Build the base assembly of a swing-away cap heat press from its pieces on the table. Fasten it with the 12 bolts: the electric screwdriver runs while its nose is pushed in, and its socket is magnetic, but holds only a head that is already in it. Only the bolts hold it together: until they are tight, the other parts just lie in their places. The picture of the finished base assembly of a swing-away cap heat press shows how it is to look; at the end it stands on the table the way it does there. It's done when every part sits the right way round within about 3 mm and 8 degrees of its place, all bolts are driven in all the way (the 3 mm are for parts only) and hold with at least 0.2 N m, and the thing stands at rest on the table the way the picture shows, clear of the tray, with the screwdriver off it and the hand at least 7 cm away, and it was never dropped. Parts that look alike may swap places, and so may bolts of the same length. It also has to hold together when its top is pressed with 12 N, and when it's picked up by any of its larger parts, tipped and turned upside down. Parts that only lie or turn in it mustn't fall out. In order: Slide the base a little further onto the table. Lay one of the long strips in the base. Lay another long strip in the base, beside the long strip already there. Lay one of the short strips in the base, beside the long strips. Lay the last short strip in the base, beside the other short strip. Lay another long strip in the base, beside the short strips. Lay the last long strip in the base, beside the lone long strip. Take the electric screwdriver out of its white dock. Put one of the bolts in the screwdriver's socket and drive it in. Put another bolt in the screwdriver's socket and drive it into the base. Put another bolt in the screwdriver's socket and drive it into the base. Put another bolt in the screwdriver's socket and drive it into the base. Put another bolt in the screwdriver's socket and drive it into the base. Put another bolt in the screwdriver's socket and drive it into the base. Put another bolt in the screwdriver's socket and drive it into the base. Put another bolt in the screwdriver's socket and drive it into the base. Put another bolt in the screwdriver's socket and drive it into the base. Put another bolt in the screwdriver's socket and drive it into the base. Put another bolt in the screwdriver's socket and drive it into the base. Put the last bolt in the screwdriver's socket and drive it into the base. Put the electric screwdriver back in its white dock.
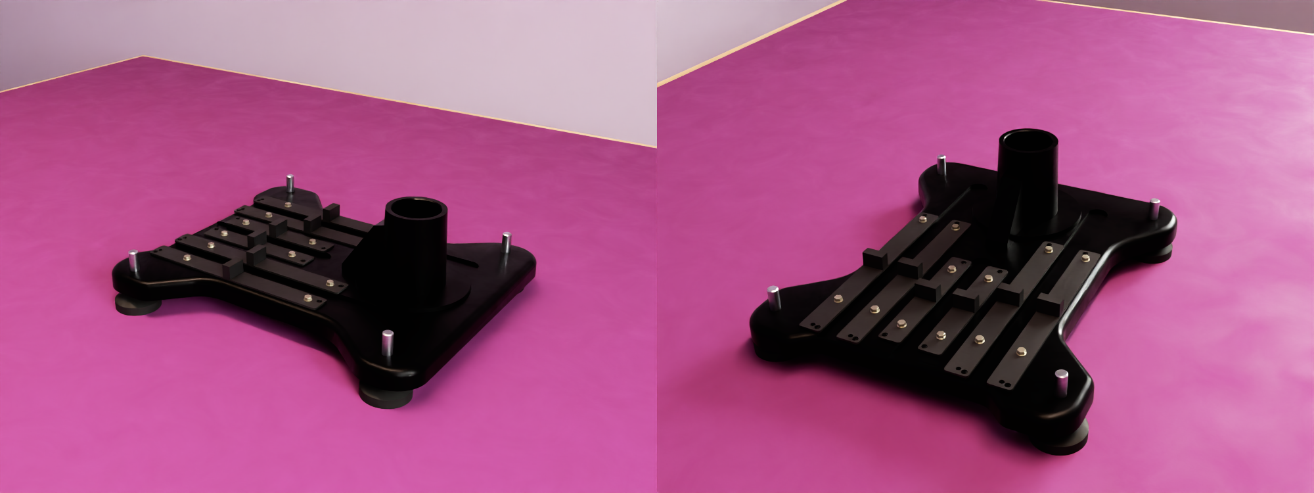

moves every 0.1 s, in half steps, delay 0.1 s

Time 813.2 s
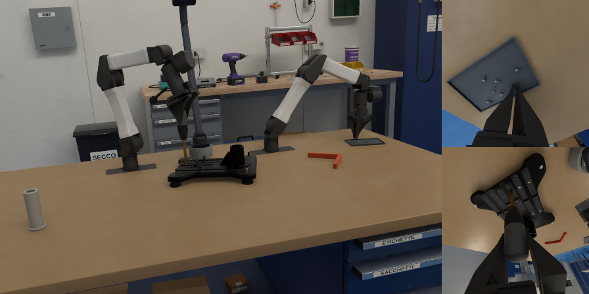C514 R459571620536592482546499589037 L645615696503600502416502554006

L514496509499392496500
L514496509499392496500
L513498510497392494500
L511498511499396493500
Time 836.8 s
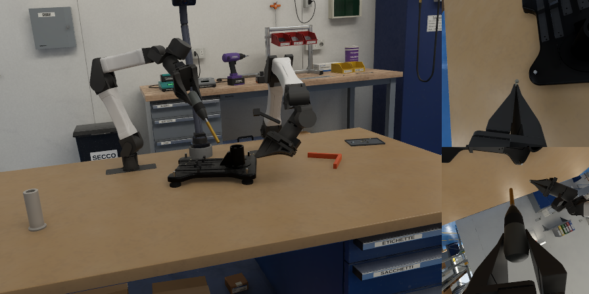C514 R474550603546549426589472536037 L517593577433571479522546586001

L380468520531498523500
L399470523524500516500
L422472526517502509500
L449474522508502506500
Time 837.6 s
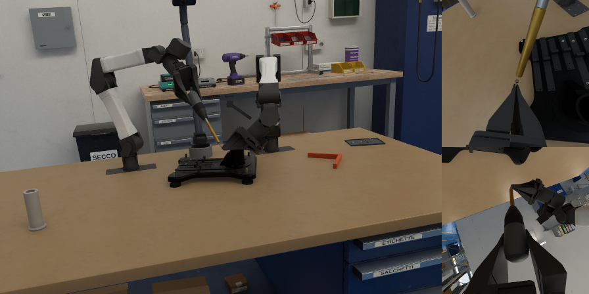C514 R474550603546549426589472536037 L494587584426566492521534592001

L499494501
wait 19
L499494501
hold
hold
hold
hold
hold
hold
hold
hold
hold
hold
hold
hold
hold
hold
hold
hold
hold
hold
L499494501499500501500
hold
R513478493 L496492501496504501500
R513478493494502489500 L494492500
L493490501497502503500
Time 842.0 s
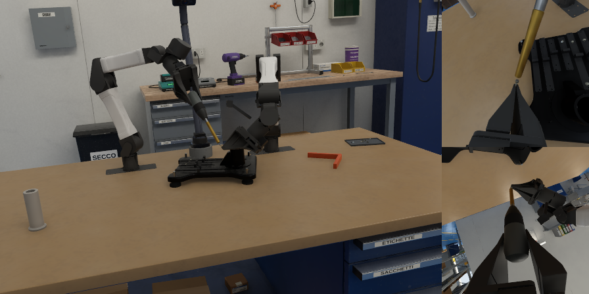C514 R474550603546549426589472536037 L494587584426566492521534592001

L493492504499500501500
L496492507
L496490507
L496490504
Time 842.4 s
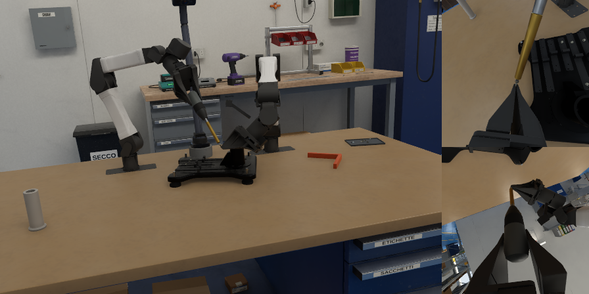C514 R474550603546549426589472536037 L493586585426566492521535591001

L493490501
L493488501500500503500
L496490499
L501490496
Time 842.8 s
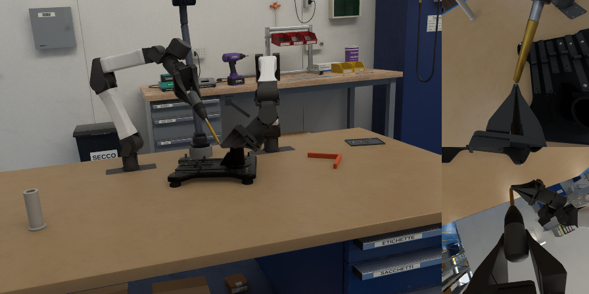C514 R474550603546549426589472536037 L493585585425566492521535591001

L503490497497500503500
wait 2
L496494504
L493494504
hold
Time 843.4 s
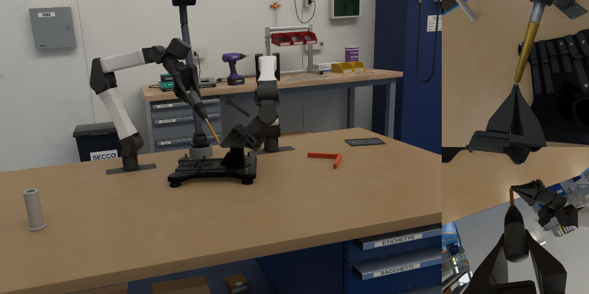C514 R474550603546549426589472536037 L493585585425566491521536591001

L493496501500500503500
L494498500
L494498500503500503500
L497496500
L500494500
L503492500
L503492503500502503500
L503490506
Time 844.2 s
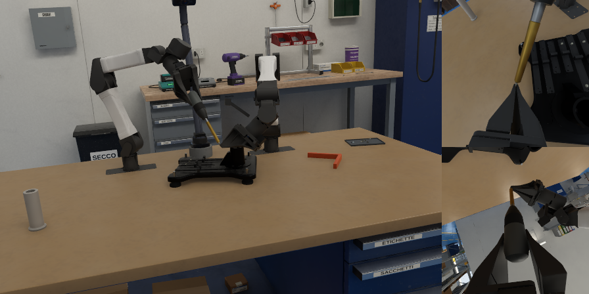C514 R474550603546548426589471536037 L493585584426566491521536591001

R511478492 L500490508
L494490508499502504500
L491492506
hold
L493492501501500504500
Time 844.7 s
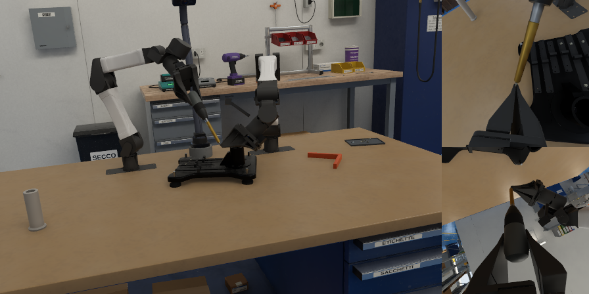C514 R474550603546549426589471536037 L493585585425566491521536591001

L496492501
L496492501503500503500
hold
hold
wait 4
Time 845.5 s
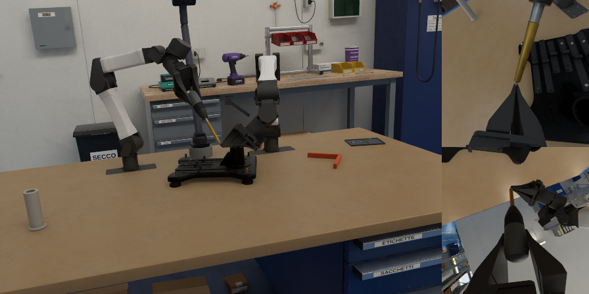C514 R474550603546548426589471536037 L493585585426566491521536591001

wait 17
R513478493492496491500 L496492504
R517476492486486497500 L496490504503500506500
R520474494479472504500 L497488506
R523474497472458514500 L497486506501500507500
R524474499466448520500 L500486506
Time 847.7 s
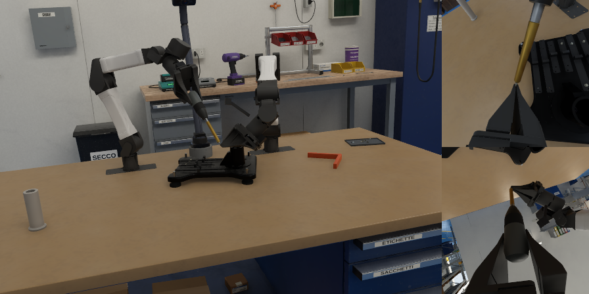C514 R474550603551548428586479547037 L493585585426566491521536591001

R524474499463442522500 L499486504500502506500
R523472500459438524500 L500484503
R523474500459438524500 L497484503499502507500
R521476502459438524500 L494486503
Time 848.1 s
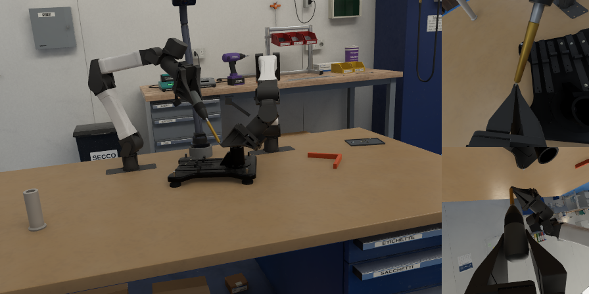C514 R475550603560547435575497566037 L494584585426566491521536591001

R520478503459438524500 L490490504
R517480503460436525500 L489492503
R514484503462436527500 L490492501499500504500
R513486504460436528500 L492492500
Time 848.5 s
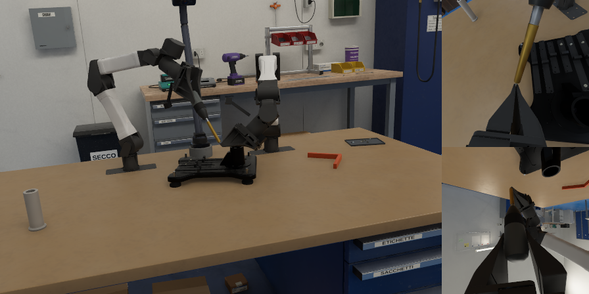C514 R475550603568548445554518582037 L493584585425566491521536591001

R511488506462436529500 L491492503
R511486506463438528500 L491492503
R511484503466442525500
R511484500469450520500 L494490503
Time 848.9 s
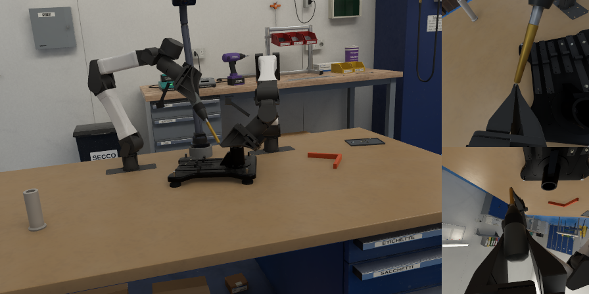C514 R475551604573553457527536589037 L493585585425566491521536591001

R511482497 L497490503
R511478494482478504500 L500490503
R514474492487490496500 L501488501500502503500
R516470490490496490500 L504492499499500501500
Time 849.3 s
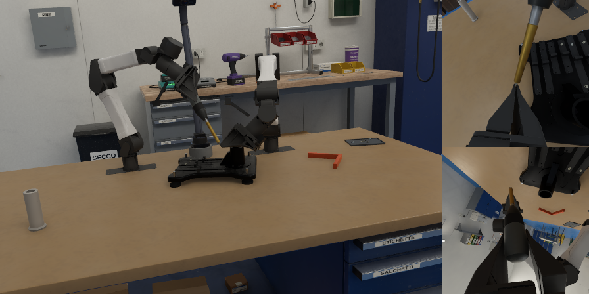C514 R474551604574556463513543589037 L493585585425566490520537591001

R517470489 L506502494499500499500
R516470490 L509510494500500497500
L510514493
L510516493499500496500
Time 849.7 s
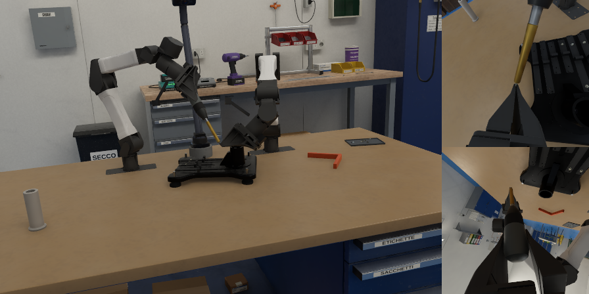C514 R475550604574555462513543589037 L494585584425565490520537591001

L509516494499500496500
hold
L507516493
hold
hold
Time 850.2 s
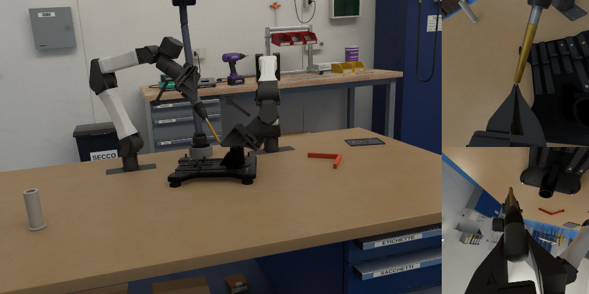C514 R475550604574555462513543589037 L494585584424564491520536591001

R514470492490498487500
hold
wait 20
L507510496499498496500
L504504496499500499514
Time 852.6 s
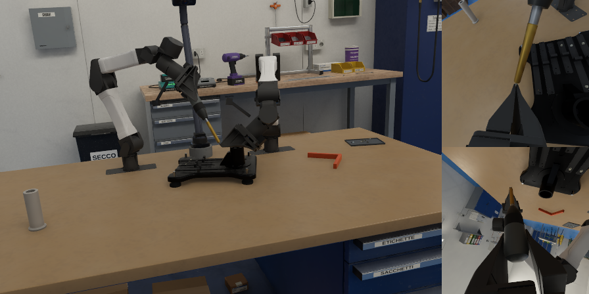C514 R474551604574555462513543589037 L493585584424564491520536591001

L504504496499500499511
hold
L503502500
L503502503
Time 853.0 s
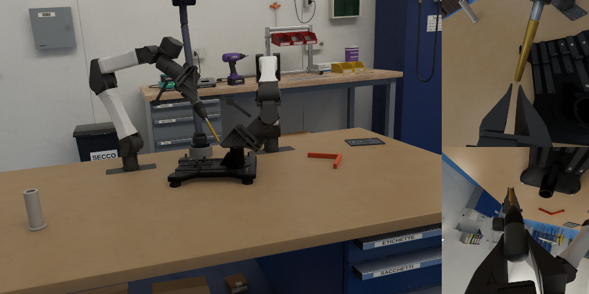C514 R474550604574555462513543589037 L494585584424564491520536591012

L506502503499502501500
L508502503
L511502500499504501500
L513500499
L514500497
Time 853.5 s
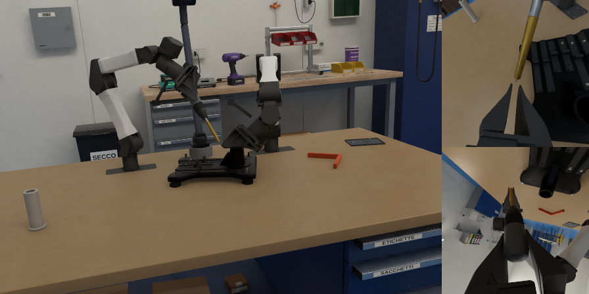C514 R474550604574555462513543589037 L495585584424565491520537591012

L514500497500502503500
L510500499
hold
hold
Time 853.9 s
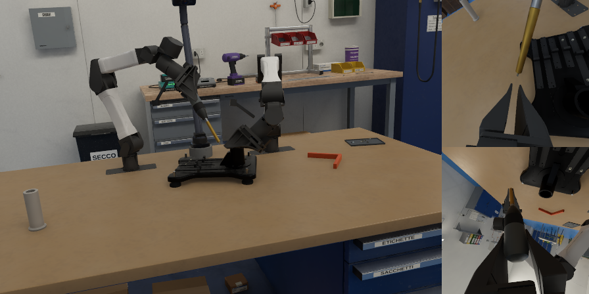C514 R474550604574555462513543589037 L497586583424565490520537591012

hold
hold
hold
hold
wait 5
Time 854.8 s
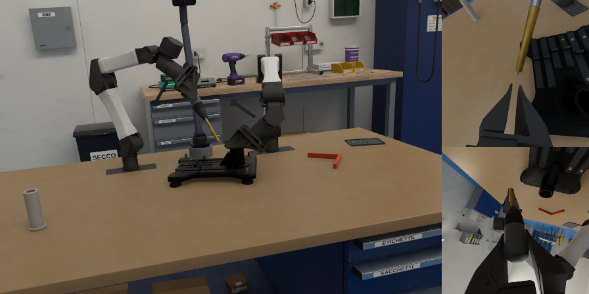C514 R474550604574555462513543589037 L497586583424564490520537591012

hold
hold
hold
hold
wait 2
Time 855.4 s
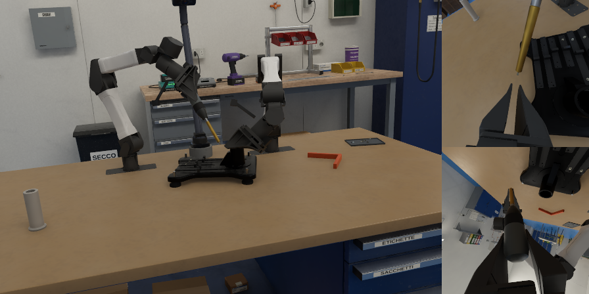C514 R474550604574555462513543589037 L497586583424564490520537591012

hold
hold
hold
hold
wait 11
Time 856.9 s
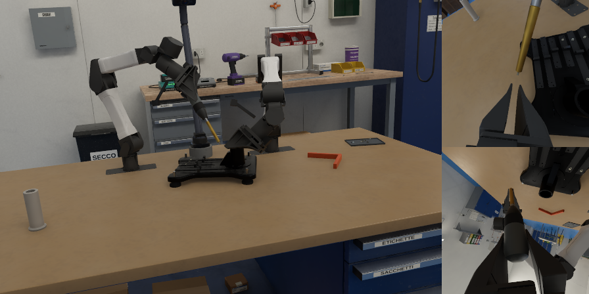C514 R474550604574555462513543589037 L497586583424564490520537591012

hold
hold
hold
hold
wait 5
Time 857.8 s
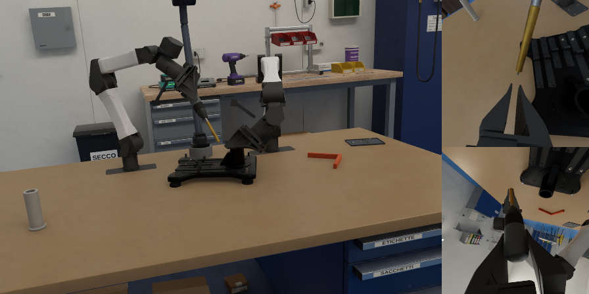C514 R474550604574555462513543589037 L497586583424564490520537591012

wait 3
R517472492492500489500
R513484499501504493500 L509508497497502500500
R506502509517510500500 L518520490492504497500
R500518523535520510500 L544534482486504491500
R495534535552528519500 L572544474483502483500
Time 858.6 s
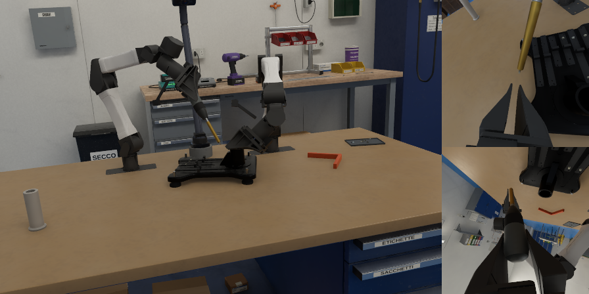C514 R475551605573558464514539591037 L499587582425565490521538590012

R493538547561536527500 L602546472480498477500
R488538554566542533500 L623546474478494472500
R488534556565544537500 L637542480480492469500
R491528557559546540500 L643542486483492469500
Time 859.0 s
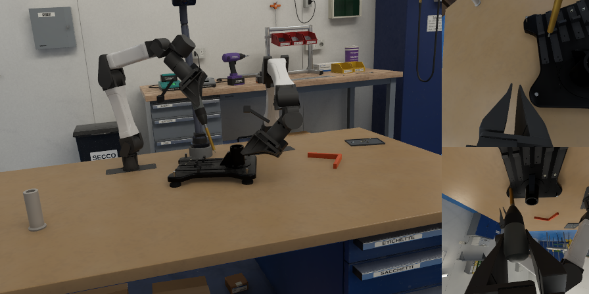C514 R476556610558577473524516596037 L515593577432570480520544587012

R500524551551542537500 L647540490485494467500
R511520545541536530500 L650542495486494469500
R517524531 L650542504489496469500
R522528520513514507500 L653540512492496469503
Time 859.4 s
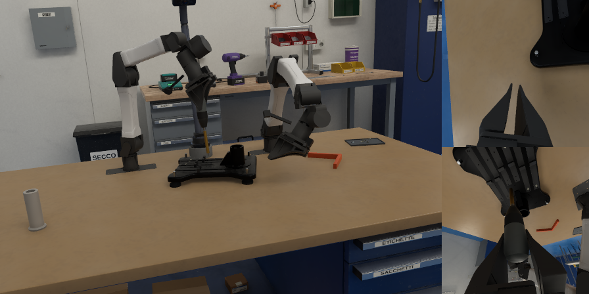C514 R479559616541589482538501593037 L538597574443577471520548585012

R517528511506506500500 L650538524493496467500
R510522507501502499500 L645536534496496467496
R510512501499500496500 L643534545497498469500
L641532552500498469500
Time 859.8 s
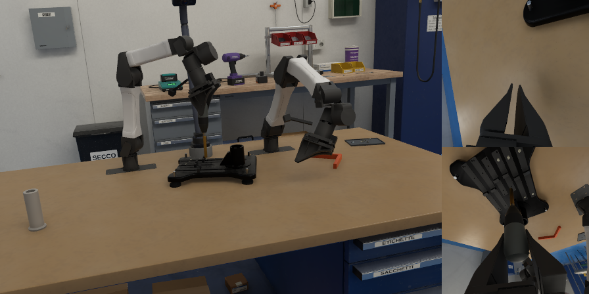C514 R479564618537592485539499592037 L560602577456582465522548585011

L638530560502498470500
L634530567504500470500
L632528575506500472500
L630528580507500473500
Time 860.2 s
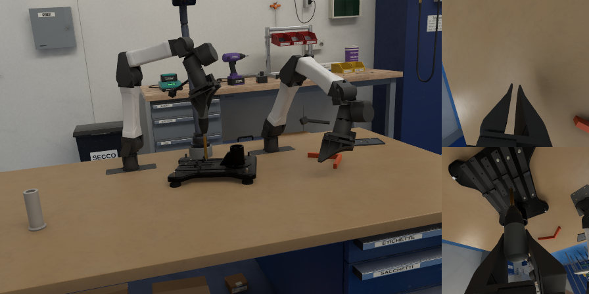C514 R479565618537592485539499592037 L580605585468587463524545586011

L627528586509502472500
L622528593510502473500
L617526598512502475500
L612524603513502476500
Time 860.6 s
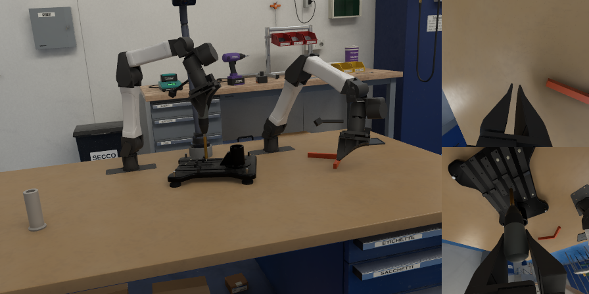C514 R479565618537592485539499592037 L599608597480591465526540588011

L604522608516504479500
L600522612517504480500
L595520620517504480500
L591518627519504482500
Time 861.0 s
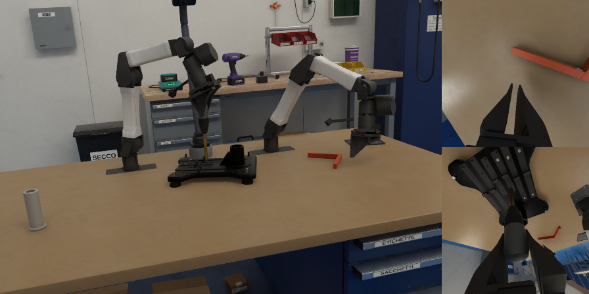C514 R479565618537592485539499592037 L615611612490595470527532591011

L584514631520504483500
L578512634520506486500
L573510636521506487500
L565510638521506490500
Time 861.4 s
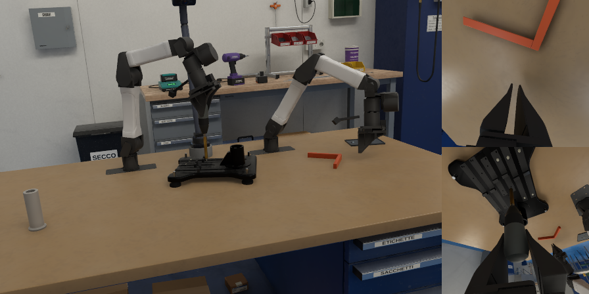C514 R479565618537592485539499592037 L628612631498597477527523593011

L554512640523506492500
L543514646524506493500
L533514650524506496500
L526512657524506499500
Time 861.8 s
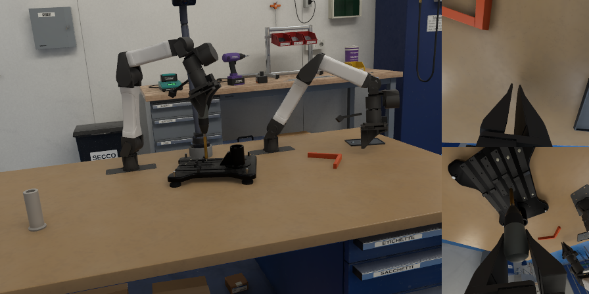C514 R479565618537592485539499592037 L636613651502599486526513596011

L519508656523506500500
L513506653523506500500
L506504643521504502500
L503504632518504504500
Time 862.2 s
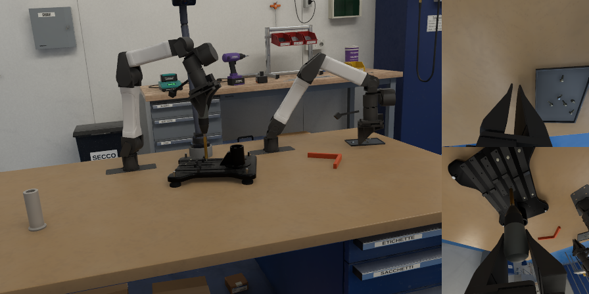C514 R479565618537592485539499592037 L640614673503600495525504597011

L501506612514502503500
L501510589511500503500
L498510561507500501500
L497512537504498501500
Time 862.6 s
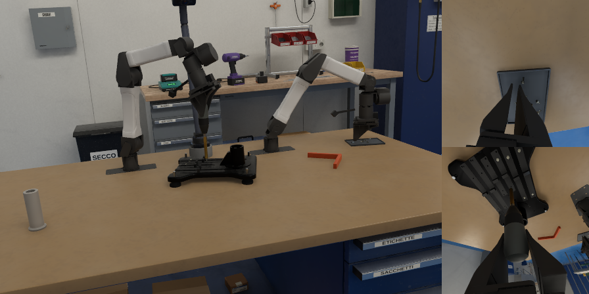C514 R479565618537592485539499592037 L640615688502600501523499597011

hold
hold
L501506504
hold
hold
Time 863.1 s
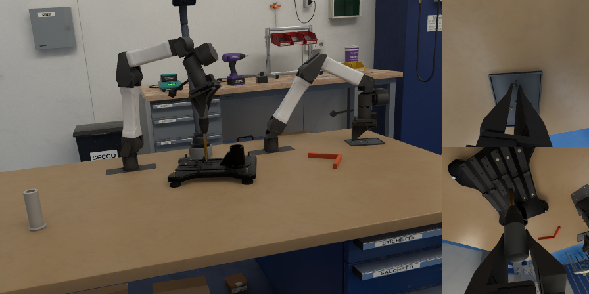C514 R479565618537592485539499592037 L639616690502600501522499598011

hold
hold
hold
hold
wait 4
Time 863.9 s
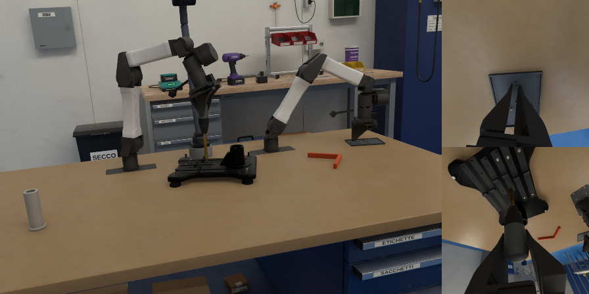C514 R479565618537592485539499592037 L639616690502600501522499598011

hold
hold
hold
hold
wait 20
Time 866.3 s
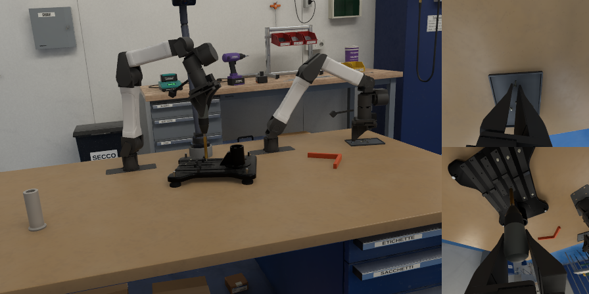C514 R479565619537592485539499592037 L639616690502600501522499598011

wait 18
R511494497 L501502501
R511496497 L501500499500502500500
R511500497497500494500 L503500497
R513502496 L504502496500502497500
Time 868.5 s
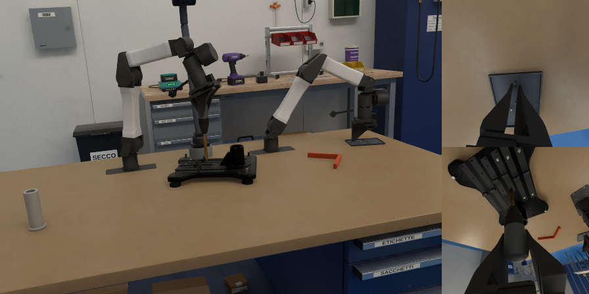C514 R479565619537592485539499592037 L639616689502600501522499598011

R514504497 L506504497
R514502497497500494500 L506510500
R513502496 L504512501500500497500
R513500496 L501514501
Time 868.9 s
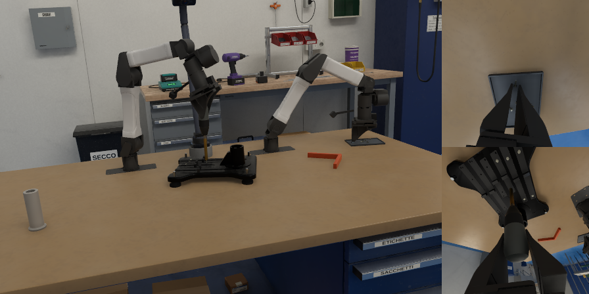C514 R479567619536592485539500592037 L640616689502600501522499597011

R511502494499500496500 L501512501
L501508501
R511498494
hold
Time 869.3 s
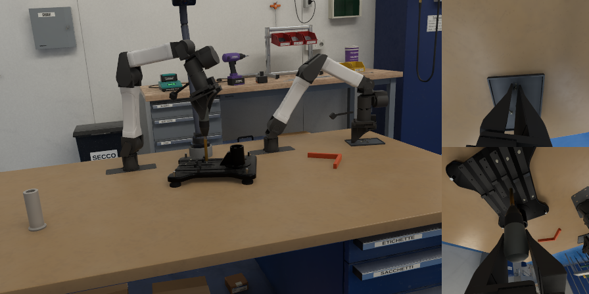C514 R479567619536592485539500592037 L639618689502600501522499598011

hold
R511498494
hold
R513498493
R514498494
R514498494499500493500
hold
R514496497
hold
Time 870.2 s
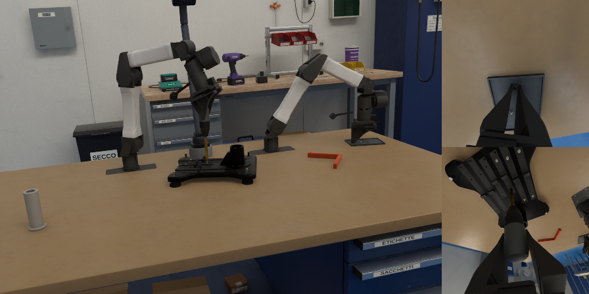C514 R480568618536592485539499592037 L639618689502600501522499598011

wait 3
R513494496497498491500
hold
R516494496
hold
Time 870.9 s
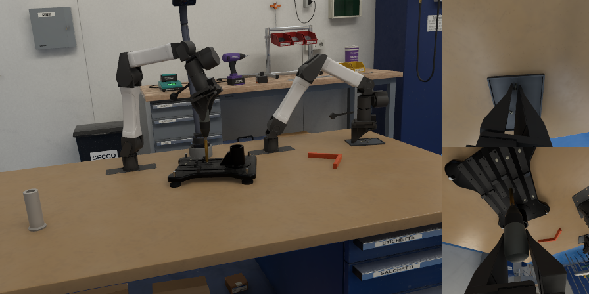C514 R480568618536592485539499592037 L639618689502600501522499598011

hold
hold
R517492494
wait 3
R517492497
hold
hold
R517492494497500491500
hold
hold
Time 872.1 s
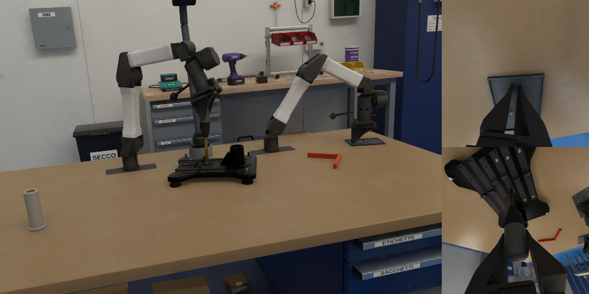C514 R480568619536592485539500592037 L639618689502600501522499598011

hold
hold
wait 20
R516494496 L503502500500500500489
R513494496
